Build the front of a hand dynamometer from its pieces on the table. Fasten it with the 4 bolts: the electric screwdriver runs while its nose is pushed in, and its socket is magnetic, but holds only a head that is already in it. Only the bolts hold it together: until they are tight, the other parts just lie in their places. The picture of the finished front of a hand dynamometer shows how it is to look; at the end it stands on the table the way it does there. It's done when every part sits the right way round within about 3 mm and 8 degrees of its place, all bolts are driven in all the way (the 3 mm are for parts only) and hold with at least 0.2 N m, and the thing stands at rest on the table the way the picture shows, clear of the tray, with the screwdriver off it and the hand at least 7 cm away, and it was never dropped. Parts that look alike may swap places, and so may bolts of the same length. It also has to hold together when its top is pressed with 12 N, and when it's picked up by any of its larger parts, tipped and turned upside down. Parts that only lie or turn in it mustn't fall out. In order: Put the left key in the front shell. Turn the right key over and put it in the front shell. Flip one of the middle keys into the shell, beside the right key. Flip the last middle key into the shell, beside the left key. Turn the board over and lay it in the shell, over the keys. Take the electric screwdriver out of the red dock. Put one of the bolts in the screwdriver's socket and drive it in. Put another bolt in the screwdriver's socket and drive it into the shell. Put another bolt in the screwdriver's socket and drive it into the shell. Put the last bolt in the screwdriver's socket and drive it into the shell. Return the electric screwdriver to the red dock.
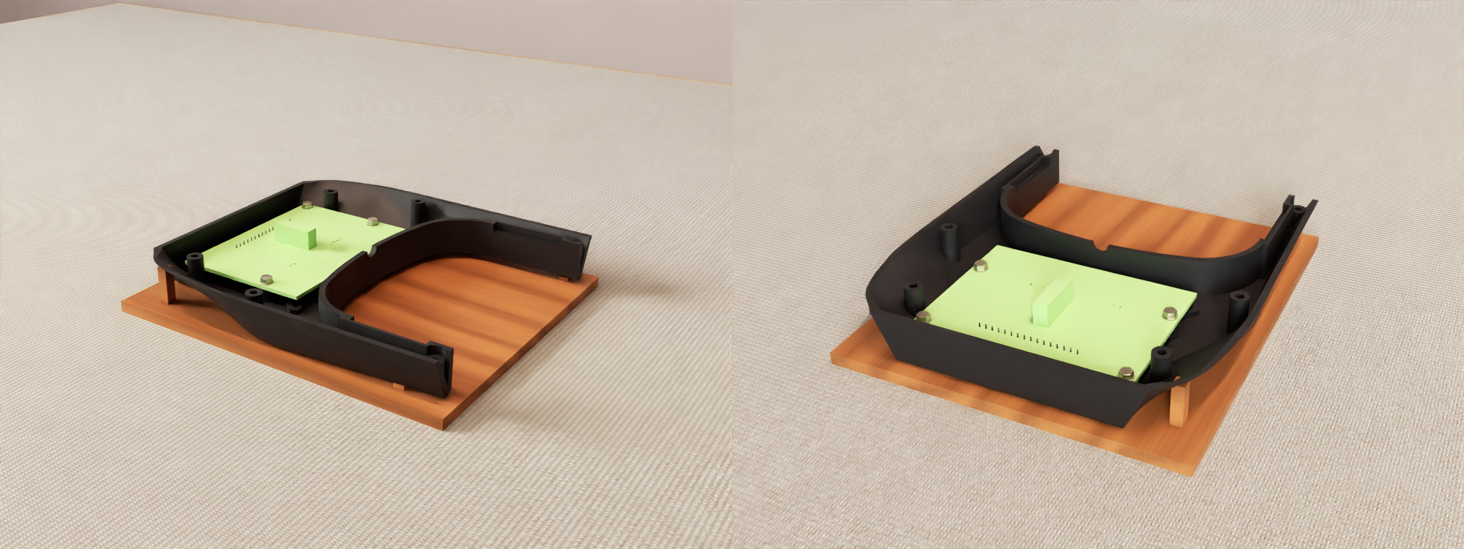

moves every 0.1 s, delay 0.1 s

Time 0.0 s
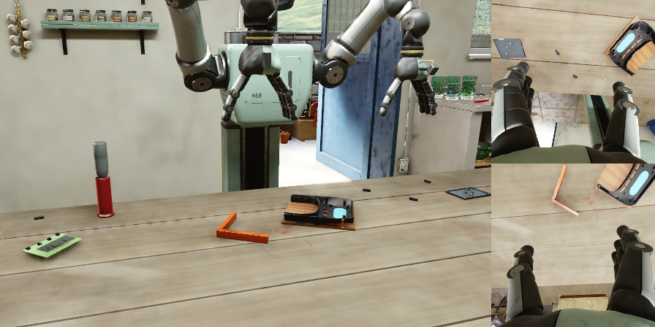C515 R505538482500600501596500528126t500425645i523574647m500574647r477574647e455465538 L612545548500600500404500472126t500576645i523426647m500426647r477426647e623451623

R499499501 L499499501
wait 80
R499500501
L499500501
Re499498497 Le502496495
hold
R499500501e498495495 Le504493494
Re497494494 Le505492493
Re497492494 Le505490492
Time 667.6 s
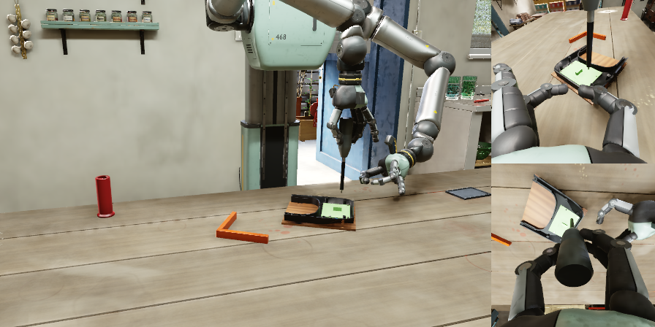C515 R566563530502600502593498536027t500477644i523518646m500522646r477578645e499455528 L584595533419531450454519587013t500516629i523405636m500485631r477397629e664516621

R484511508500512500500 L485504501501508494500
R489511505501507500500 L484506498501505496500
R494511503501504500500 L484505495
R498508502 L487505495
R499505501 L490503496
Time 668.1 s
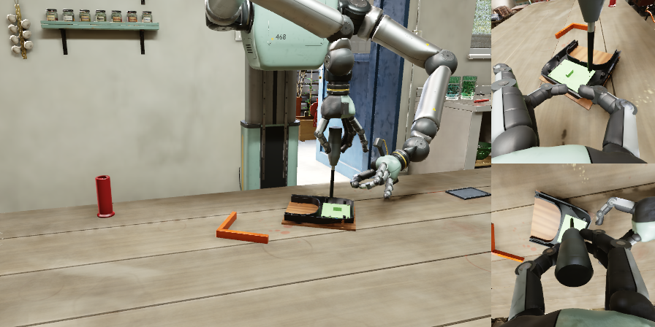C515 R560569532502600502598497520027t500477644i523518646m500522646r477578645e494461525 L576598533417538460465521591013t500516629i523405636m500485631r477397629e662515613

L494501499
R499499501
hold
L499499500
hold
hold
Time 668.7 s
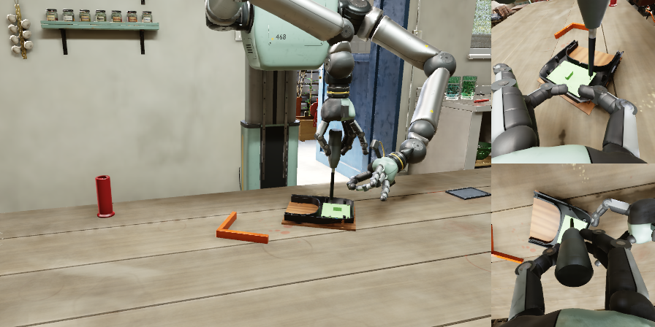C515 R560571532502600502598497521027t500477644i523518646m500522646r477578645e494462525 L574599532417538459465521591013t500516629i523405636m500485631r477397629e660517612

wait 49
R499499501
R499500500
R499501500
hold
R498500501
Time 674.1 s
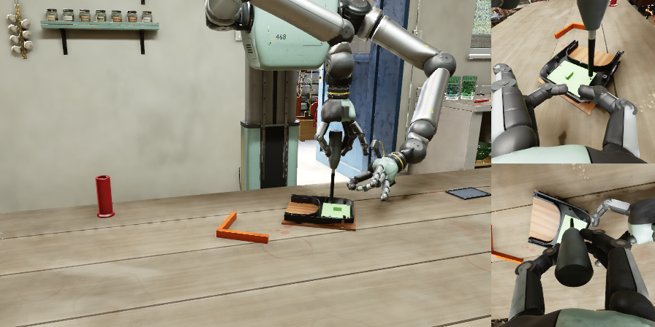C515 R560571532502600502598497521027t500477644i523518646m500522646r477578645e495463525 L574599532417538459465521591013t500516629i523405636m500485631r477397629e660517612

R498501501
hold
R499500501
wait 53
R499499501
R499498501
R499497501
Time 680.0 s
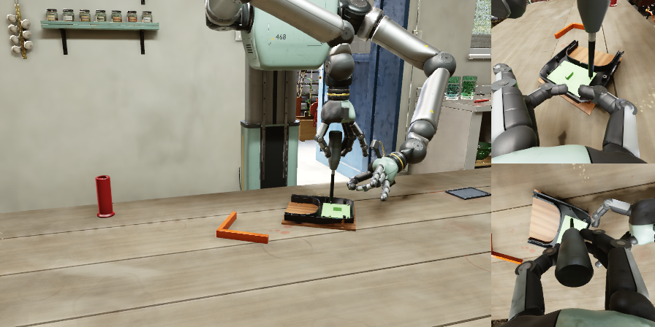C515 R560572532502600502598498521027t500477644i523518646m500522646r477578645e495463525 L574599532417538459465521591013t500516629i523405636m500485631r477397629e660517612

hold
hold
R499499500
R499500500
R499500501
hold
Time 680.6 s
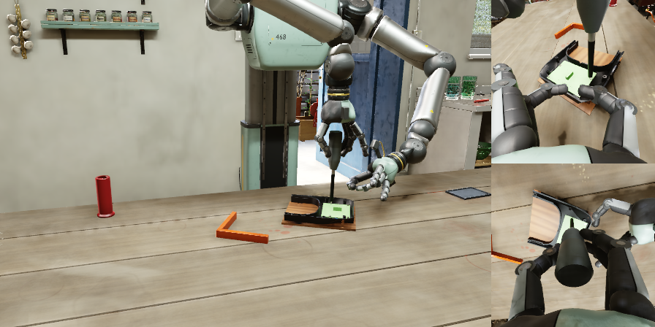C515 R560572532502600502598497521027t500477644i523518646m500522646r477578645e495463525 L574599532417538459465521591013t500516629i523405636m500485631r477397629e660517612

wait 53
R499498501
Re501497501
R499498501m500475489 Le499498496
hold
R499498501499500499500
R498501501
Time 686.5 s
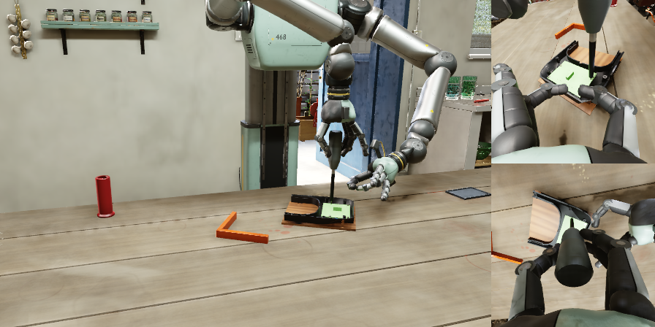C515 R561572532502600502598498521027t500477644i523518646m500522646r477578645e495462526 L574599532417538459465521591013t500516629i523405636m500485631r477397629e660516611

R499500501500500500500m500475490
hold
hold
hold
hold
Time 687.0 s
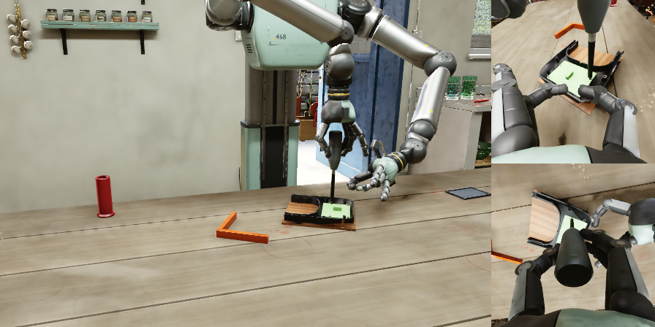C515 R561572532502600502598497521027t500477644i523518646m500522646r477578645e495462525 L574599532417538459465521591013t500516629i523405636m500485631r477397629e660516611

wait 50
R498499501
R498498501
hold
R499498501
R499499501
R499500501
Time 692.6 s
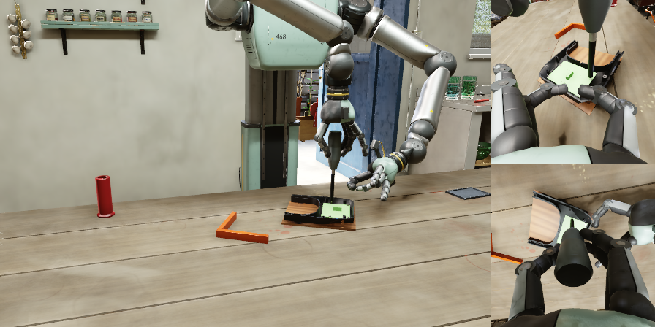C515 R560572533502600502598497521027t500477644i523518646m500522646r477578645e495462525 L574599532417538459465521591013t500516629i523405636m500485631r477397629e660516611

hold
hold
hold
L499499501
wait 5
R499499501
R498500500
hold
R499499501
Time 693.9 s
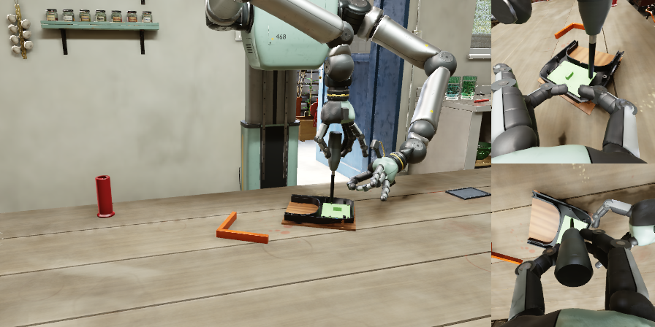C515 R560573532502600502598497521027t500477644i523518646m500522646r477578645e495463525 L574599532417538459465521591013t500516629i523405636m500485631r477397629e660516611

R499499501
R499499501
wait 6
R499499501
R499501501
R499503501
R498504501
